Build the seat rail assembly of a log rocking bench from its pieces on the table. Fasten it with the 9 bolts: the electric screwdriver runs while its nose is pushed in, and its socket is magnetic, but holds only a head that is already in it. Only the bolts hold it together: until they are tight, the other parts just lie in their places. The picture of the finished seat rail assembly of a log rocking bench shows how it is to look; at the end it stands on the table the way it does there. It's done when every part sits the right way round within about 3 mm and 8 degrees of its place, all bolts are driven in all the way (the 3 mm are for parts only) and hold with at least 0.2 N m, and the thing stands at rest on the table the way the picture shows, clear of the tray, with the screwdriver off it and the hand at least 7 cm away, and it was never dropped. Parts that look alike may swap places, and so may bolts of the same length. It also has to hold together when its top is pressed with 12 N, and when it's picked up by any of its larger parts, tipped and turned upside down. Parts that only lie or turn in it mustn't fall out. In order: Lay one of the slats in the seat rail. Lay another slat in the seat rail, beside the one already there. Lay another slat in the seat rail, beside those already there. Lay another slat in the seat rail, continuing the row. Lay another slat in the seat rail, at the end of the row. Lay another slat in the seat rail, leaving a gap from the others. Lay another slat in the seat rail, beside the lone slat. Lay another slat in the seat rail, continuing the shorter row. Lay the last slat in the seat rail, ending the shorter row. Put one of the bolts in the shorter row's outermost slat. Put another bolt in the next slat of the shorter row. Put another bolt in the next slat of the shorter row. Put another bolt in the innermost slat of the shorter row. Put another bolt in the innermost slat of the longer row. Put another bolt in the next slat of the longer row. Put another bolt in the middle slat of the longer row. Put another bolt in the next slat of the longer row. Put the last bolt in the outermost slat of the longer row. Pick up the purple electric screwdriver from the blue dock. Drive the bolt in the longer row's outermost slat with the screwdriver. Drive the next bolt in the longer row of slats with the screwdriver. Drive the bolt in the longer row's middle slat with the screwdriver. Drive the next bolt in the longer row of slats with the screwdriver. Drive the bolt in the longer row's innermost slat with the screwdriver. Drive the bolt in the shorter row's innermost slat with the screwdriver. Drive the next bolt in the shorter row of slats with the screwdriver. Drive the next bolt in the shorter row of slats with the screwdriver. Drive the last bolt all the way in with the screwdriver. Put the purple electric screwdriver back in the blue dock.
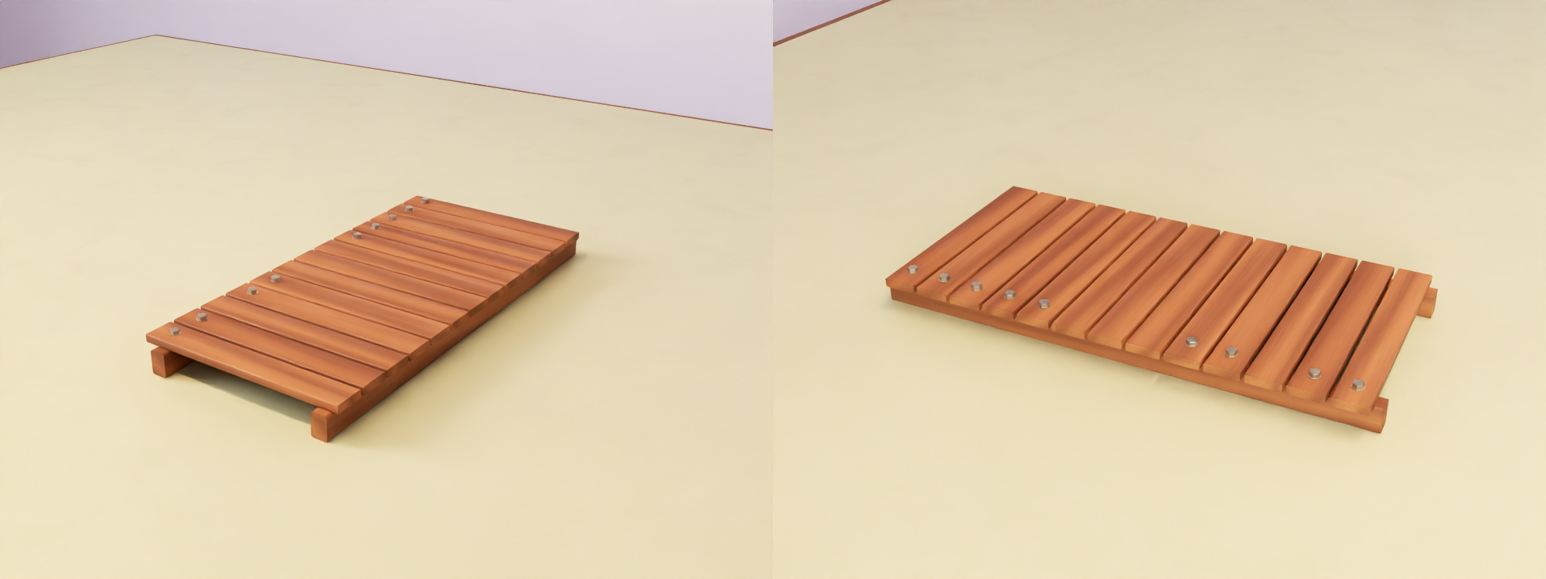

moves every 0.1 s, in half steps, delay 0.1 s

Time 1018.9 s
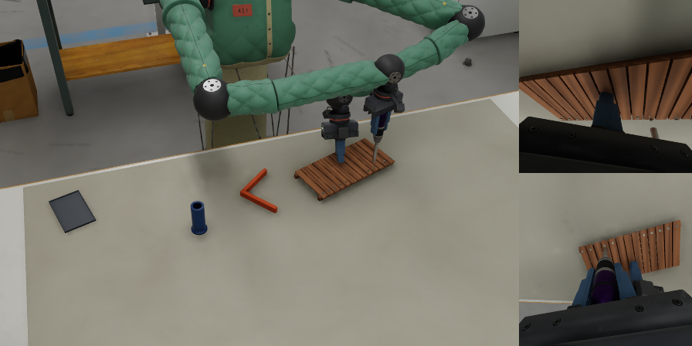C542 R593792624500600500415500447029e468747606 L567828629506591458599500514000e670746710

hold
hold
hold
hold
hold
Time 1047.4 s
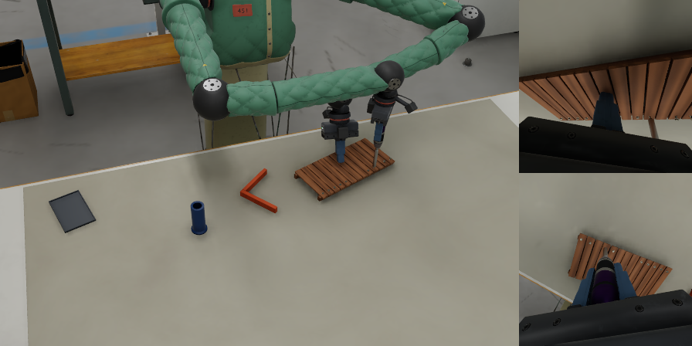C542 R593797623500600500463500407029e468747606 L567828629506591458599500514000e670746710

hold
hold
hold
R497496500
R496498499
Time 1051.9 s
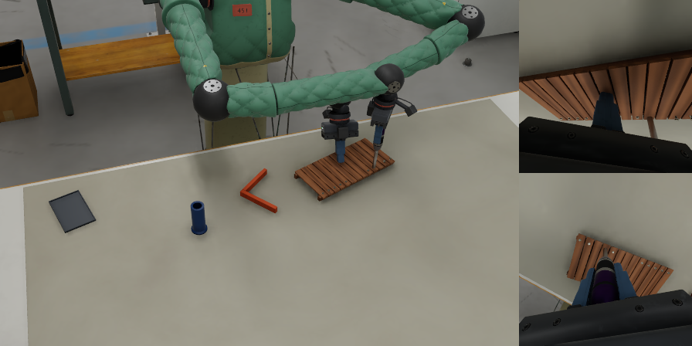C542 R593799623500600500463500407029e468748606 L567828629506591458599500514000e670746710

hold
R497506500
hold
hold
R499506501
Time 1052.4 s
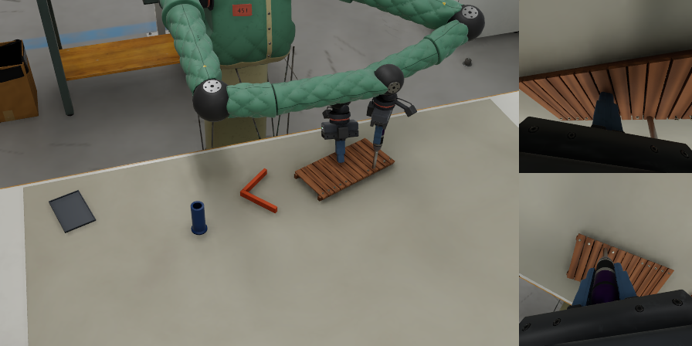C542 R593799622500600500463500407029e468748606 L567828629506591458599500514000e670746710

hold
R499506501
hold
hold
hold
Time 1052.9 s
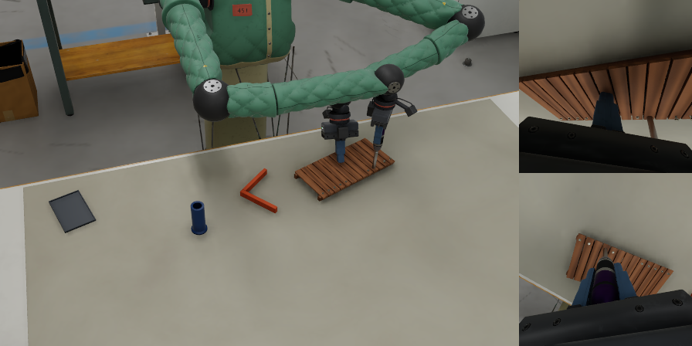C542 R593800623500600500463500407029e468748606 L567828629506591458599500514000e670746710

hold
Re503484500
hold
hold
hold
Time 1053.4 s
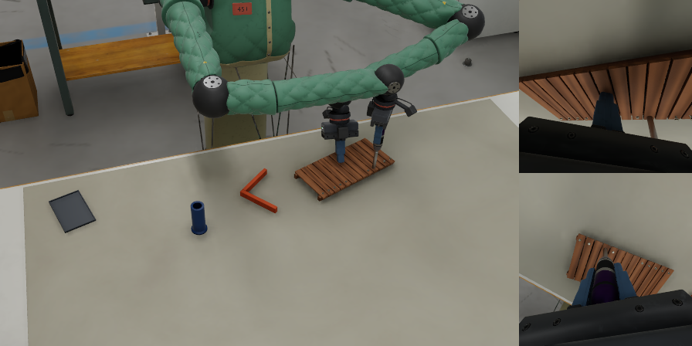C542 R593800623500600500463500407029e468745606 L567828629506590458599500514000e670745710

R497500500
R497492500
R497480500
R499466501
R510458510
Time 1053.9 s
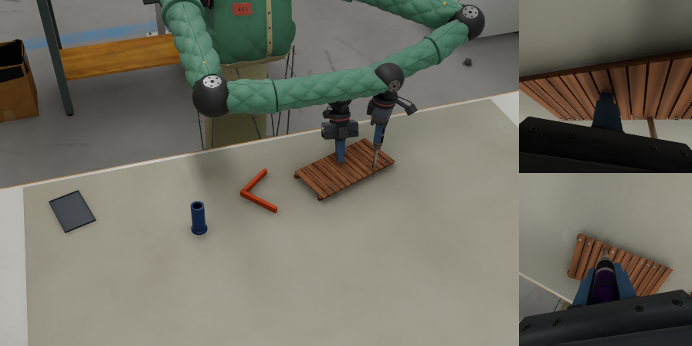C542 R593798622500600500463500407029e468744606 L567828629506591458599500514000e670745710

R528466526
R538482536
R537492534
R523496525
hold
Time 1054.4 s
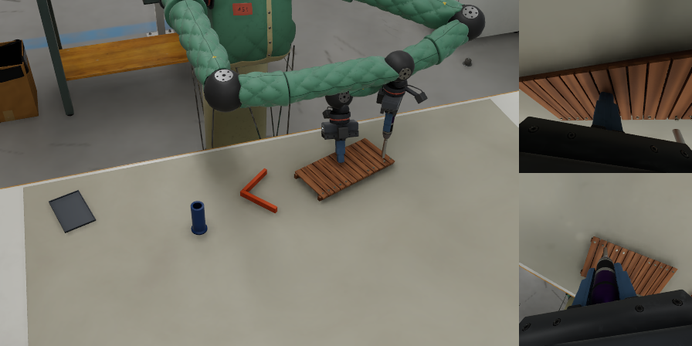C542 R601792629500600500463500407029e476741608 L567828629506591458599500514000e670745710

hold
hold
R499496501
hold
hold
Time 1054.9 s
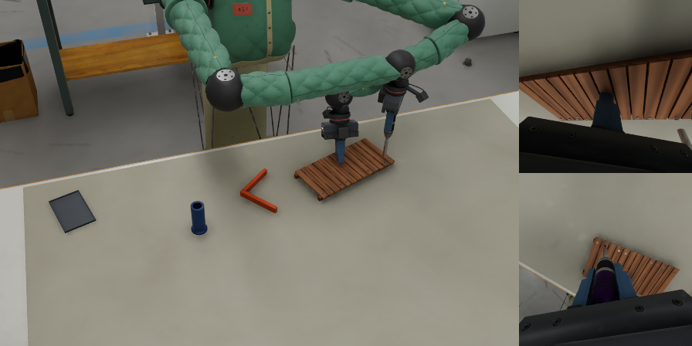C542 R602792629500600500463500407029e477741608 L567828629506591458599500514000e670745710

hold
hold
hold
hold
hold
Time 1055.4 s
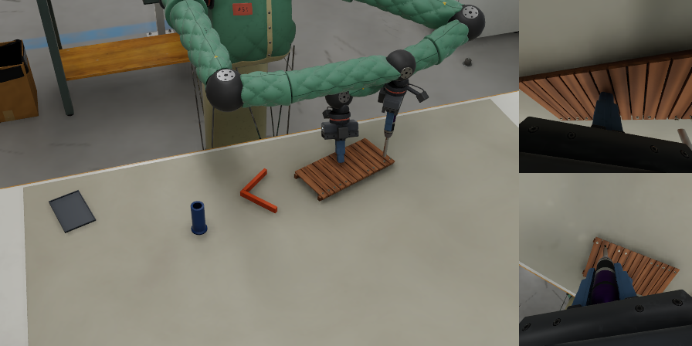C542 R602792629500600500463500407029e477741608 L567828629506591458599500514000e670745710

hold
hold
hold
hold
hold
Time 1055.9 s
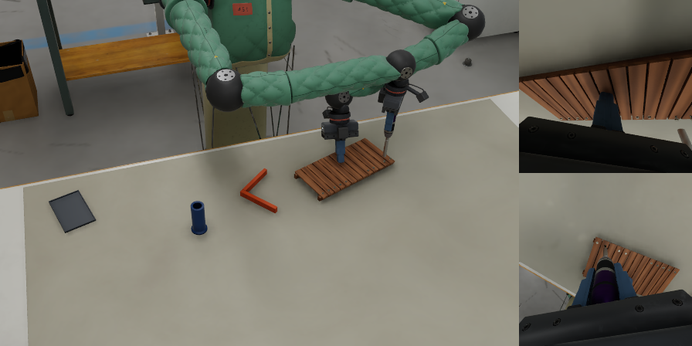C542 R602792629500600500463500407029e477741608 L567828629506591458599500514000e670745710

hold
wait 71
R499498501500512500500
R501506501500536500500
R503512500500550500500
R501516501500548500500
